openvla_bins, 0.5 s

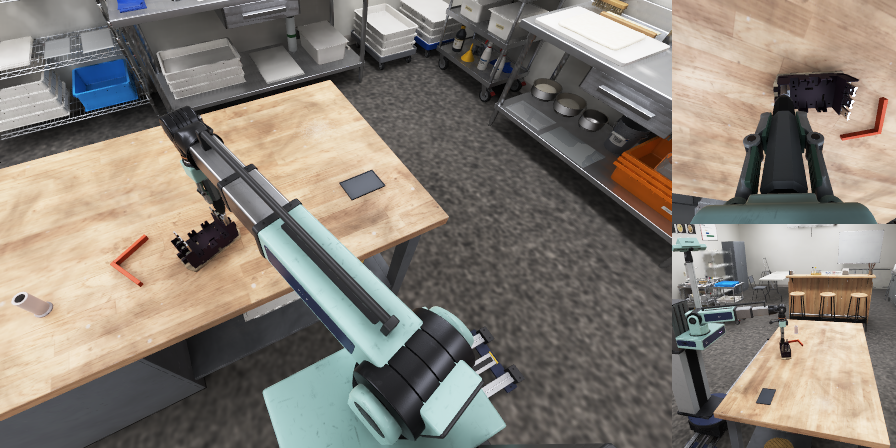R -344 -84 889, 0 59 81, -67 59 -44, 29. Base. Camera 899, 0 -58 -82

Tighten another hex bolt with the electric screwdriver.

127 125 119 132 131 126 0 128 128 128
